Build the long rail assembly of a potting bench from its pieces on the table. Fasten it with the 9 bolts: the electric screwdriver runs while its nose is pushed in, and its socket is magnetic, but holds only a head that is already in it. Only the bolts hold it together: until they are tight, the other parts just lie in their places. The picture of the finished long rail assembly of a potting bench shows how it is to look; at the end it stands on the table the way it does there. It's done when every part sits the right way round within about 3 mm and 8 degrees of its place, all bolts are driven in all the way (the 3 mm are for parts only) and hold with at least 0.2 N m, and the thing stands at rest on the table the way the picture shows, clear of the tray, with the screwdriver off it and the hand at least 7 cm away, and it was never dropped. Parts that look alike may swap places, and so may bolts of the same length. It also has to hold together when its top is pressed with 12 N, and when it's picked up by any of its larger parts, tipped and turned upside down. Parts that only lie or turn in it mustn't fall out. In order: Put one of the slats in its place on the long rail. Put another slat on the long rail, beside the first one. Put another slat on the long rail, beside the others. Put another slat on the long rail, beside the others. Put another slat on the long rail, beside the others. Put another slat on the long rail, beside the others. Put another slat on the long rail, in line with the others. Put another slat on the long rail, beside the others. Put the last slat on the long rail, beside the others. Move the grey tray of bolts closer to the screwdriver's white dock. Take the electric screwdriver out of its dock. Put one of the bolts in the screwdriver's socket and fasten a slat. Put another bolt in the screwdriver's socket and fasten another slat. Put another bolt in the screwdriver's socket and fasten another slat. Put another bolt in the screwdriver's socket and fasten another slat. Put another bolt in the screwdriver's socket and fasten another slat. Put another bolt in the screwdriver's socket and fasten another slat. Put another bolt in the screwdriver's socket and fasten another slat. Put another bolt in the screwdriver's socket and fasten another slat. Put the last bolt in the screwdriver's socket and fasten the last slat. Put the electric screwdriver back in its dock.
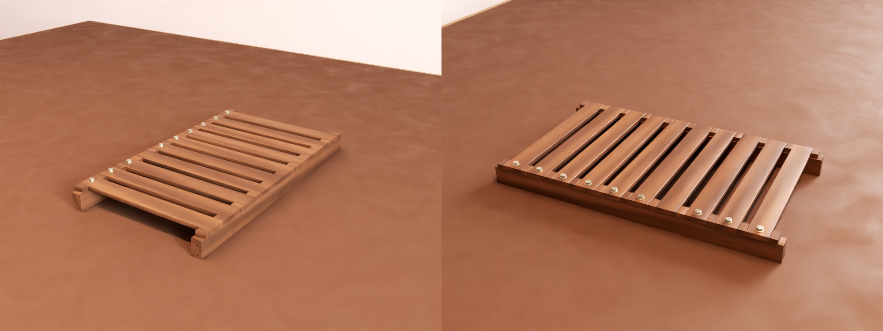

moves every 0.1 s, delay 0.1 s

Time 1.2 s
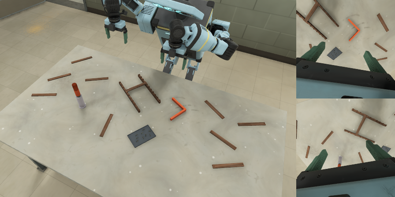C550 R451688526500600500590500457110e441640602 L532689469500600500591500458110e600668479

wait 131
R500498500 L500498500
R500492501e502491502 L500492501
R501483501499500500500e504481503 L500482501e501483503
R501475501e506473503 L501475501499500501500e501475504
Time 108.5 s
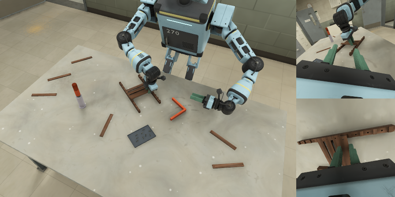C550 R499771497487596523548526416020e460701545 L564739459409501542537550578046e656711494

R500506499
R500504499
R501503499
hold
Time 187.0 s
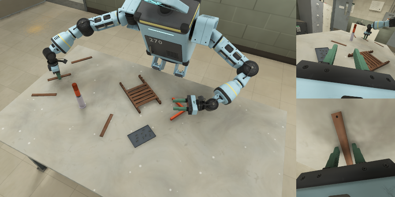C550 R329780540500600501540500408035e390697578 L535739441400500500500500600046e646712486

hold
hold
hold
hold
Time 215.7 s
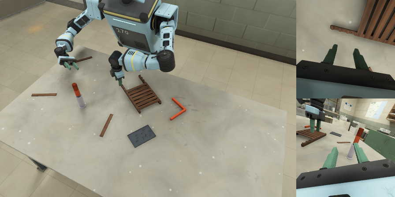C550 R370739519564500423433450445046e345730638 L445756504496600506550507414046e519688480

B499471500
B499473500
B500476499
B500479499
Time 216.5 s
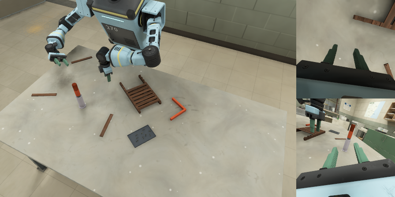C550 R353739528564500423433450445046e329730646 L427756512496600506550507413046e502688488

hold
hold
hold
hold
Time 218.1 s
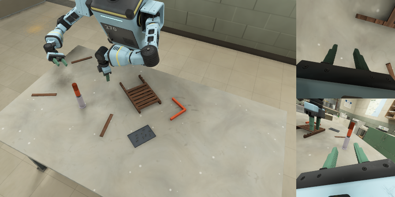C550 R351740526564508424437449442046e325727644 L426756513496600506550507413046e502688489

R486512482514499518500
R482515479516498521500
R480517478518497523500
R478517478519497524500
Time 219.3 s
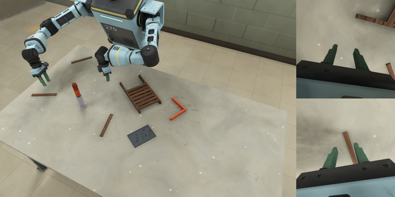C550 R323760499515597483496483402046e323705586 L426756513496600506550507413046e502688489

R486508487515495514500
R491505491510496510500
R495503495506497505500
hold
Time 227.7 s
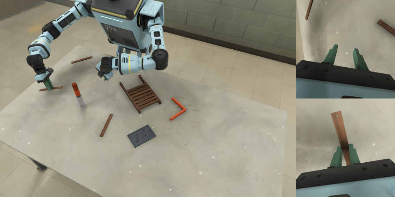C550 R338763495525592470489471405020e323711588 L421746506464580547572556459044e517697491

R553482498480506479500 L493484490524487505500
R553482498481505478500 L494484490525487504500
R553479499481505478500e502521526 L494483490525488503500
R553479500481504478500 L494483489526490502500
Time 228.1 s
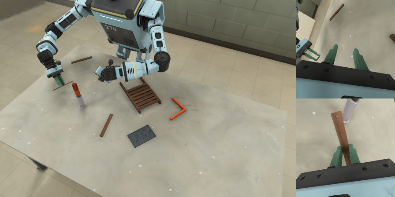C550 R361755494547568444470453417020e323720601 L418738502449557564572569497044e519703493

R552480501481504478500 L493483489527492502500
R551481502482503477500 L492484489527493501500
R551480503482502477500 L493483489527494501500
R548480503483502478500 L494483489526495501500e489510502
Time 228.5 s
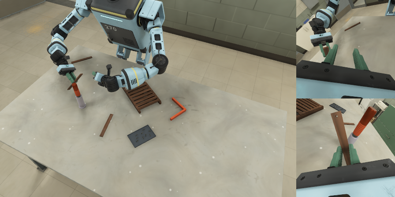C550 R383746495561533428450446433020e329732609 L415731497440526576569564533044e514709494

R542483503485502480500 L496485489524496500500
R534486502488502483500 L497487491520498500500
R523490501491501488500 L498491494514499501500
R514494501494501493500 L498495496508499500500
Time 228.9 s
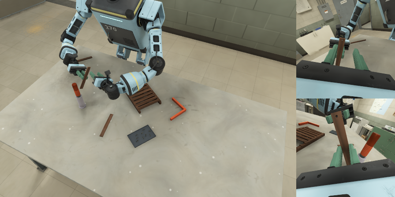C550 R398739496564503423435449443020e341745612 L414725493437503578567552553044e510713495

R507497501 L499498498503499500500
R502499500
L500500500
L500500500
hold
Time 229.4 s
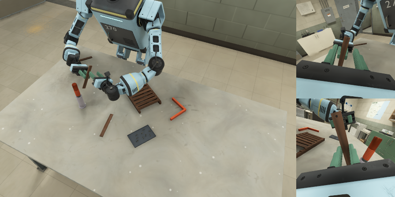C550 R400739497564500423433450445020e343746613 L414725493436501577567550555044e510713495

B499500500
B492503500
B479509500
B464515500
B454519500
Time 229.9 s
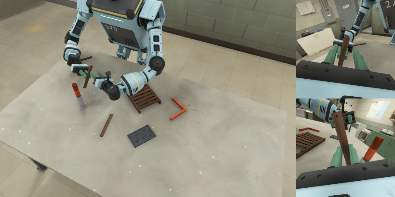C550 R404739500564500423433450445020e350746619 L417725496436501577567550555044e517713501

L503498503500500500500 B450520500
B452519500
B459516500
B472512500
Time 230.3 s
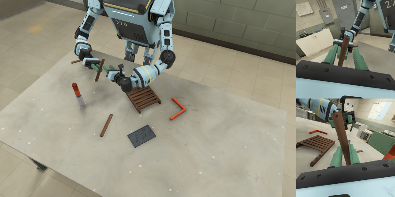C550 R422738516564500423434449445020e366746634 L435724513436501577567550555044e533713516

L498501498 B487506500
hold
hold
hold
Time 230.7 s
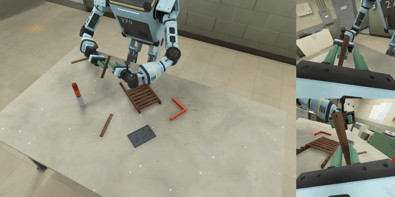C550 R426739520564500423433450445020e369746636 L439725516436501577567550555044e536713519

hold
hold
hold
hold
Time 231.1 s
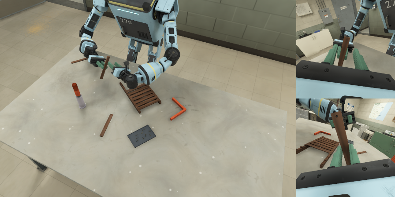C550 R426739520564500423434450445020e369746636 L439724516436501577567550555044e535713519

hold
hold
hold
hold
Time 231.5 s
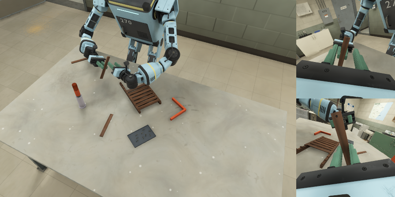C550 R425739520564500423433450445020e369746636 L439725516436501577567550555044e536713519

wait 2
L500500500500500500490
L498501501
L496502504
L492504507
L489505510
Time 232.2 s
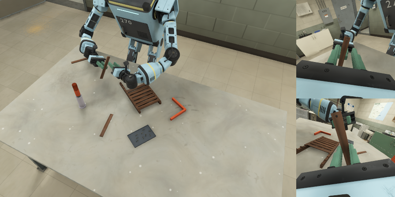C550 R426739520564500423433450445020e369746636 L438725517436501577567550555034e535714519

L486506512
L486506513
L488504512
L490501510
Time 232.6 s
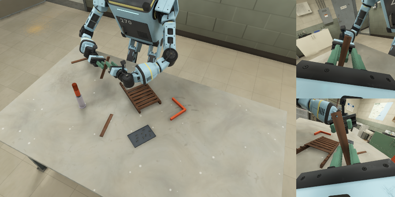C550 R425739520564500423433450445020e369746636 L432728522436501577567550555034e532716520

L493500507
L496500504
L498500502
hold
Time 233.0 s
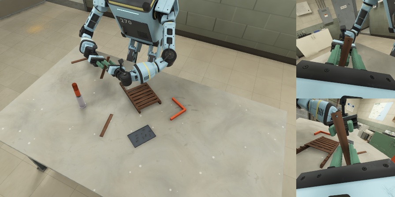C550 R425739520564500423433450445020e369746636 L430728525436501577567550555034e531717520

hold
L501500500500500500466
hold
L500500500
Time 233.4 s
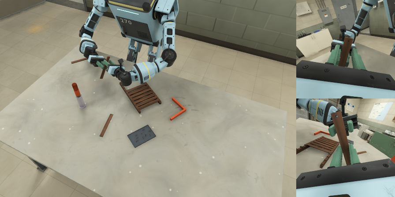C550 R425739520564500423433450445020e369746636 L430728525436501577567550555021e531717520

hold
hold
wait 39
R500500500500500500516
hold
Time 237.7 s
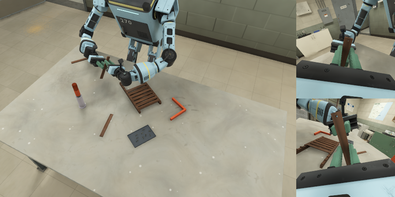C550 R425739520564500423433450445021e369746636 L430728525436501577567550555020e531717520

hold
R500500500
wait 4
R498500502500500500510 L501500499
R495500506 L504501496
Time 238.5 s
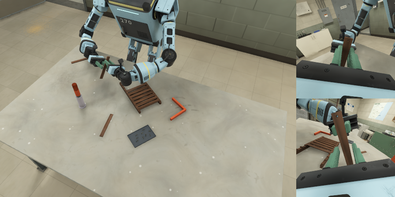C550 R425739520564500423433450445037e369746636 L430728525436501577567550555020e531717520

R491501511500500501500 L507501494499500500500
R487502516501500503500 L511503493495501500500
R483504521503499507500 L514506493490501500500
R480506525505499511500 L518511494483501499500
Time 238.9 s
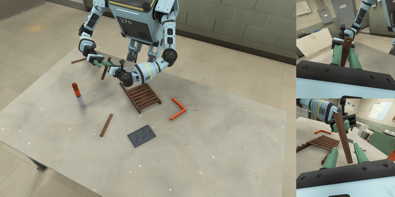C550 R421739526564503423435448444046e363743643 L433729522437505577567553552020e534715520

R479508526507499515500 L521514497477502498500e522482494
R478510527508498518500 L523517500472504497500
R477512528509497520500 L525519501469505497500
R477513529510496520500 L526521501468507496500
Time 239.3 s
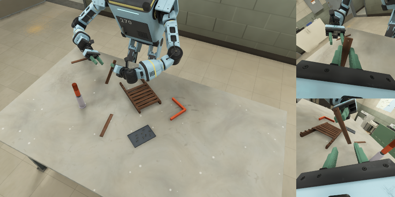C550 R411743537562526426450441437046e350729652 L443735522441534573571565527020e544707518

R477511529510496520500 L526520500469508495500
R476512529510495520500 L527520499470510494500
R475512530511494520500 L528519498470512494500e517479498
R475512530511493519500 L528519499471513493500
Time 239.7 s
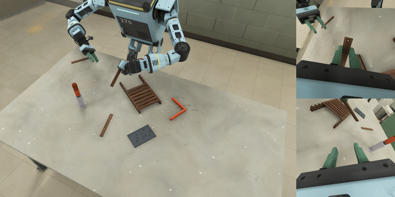C550 R401749550554554436473439426046e342716658 L454744521453569555576563486020e553699517

R476511530511493519500 L527518499472514491500
R475511530511493519500 L527517498473515490500
R474512530512492518500 L527517498474516489500
R475511531512491517500 L528516498475517487500
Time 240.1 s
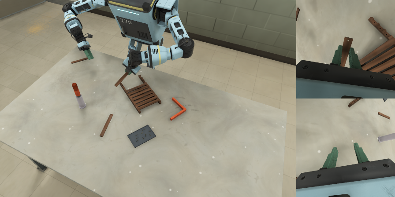C550 R389754563540578452498448415046e339707662 L466752521473592529576539447020e557693517

R475510531513491517500 L528514498476518486500
R475509531513491517500 L528514498477517485500
R475508531514490516500 L527515499479516484500
R475508531514490516500 L521516499483514486500e488497496
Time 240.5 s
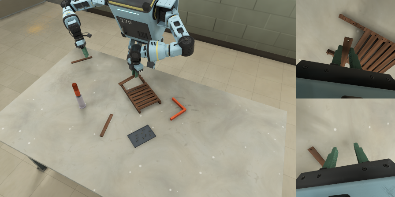C550 R378758577524593472522467408046e338701664 L478758520498600498562500422020e555691516

R475508530514490515500 L515518498488511489500
R477507527513491513500 L510518499493507493500
R481505523511492510500 L507517501496503496500
R487504517508495507500 L503513500498501498500
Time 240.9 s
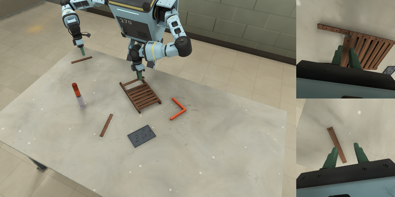C550 R368761589506600493539492408046e337699665 L484766520511598481549479415020e551692515

R492503510505497505500 L501508500
R496502505503498503500 L499504500
hold
L500500500
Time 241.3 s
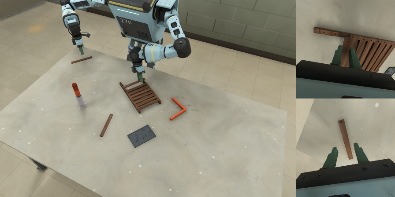C550 R365762593500600500544500410046e337699665 L485769520512597480548477416020e550693515

hold
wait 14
L500501500
L501503501499500500500
L503506501
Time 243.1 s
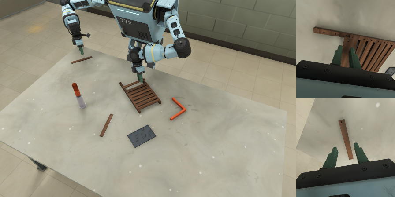C550 R365762593500600500544500410046e337699665 L485770520512597480548477416020e550694515

L503508501499500500500
L502509501
L501507501
L500505500
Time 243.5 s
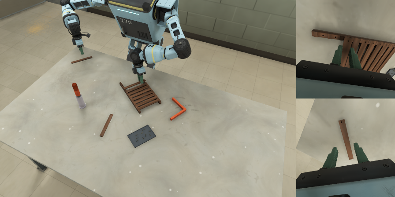C550 R365762593500600500544500410046e337699665 L486773520512597479548476416020e551696515

L499502500
L499501501
L499501502
L499501502501500501500
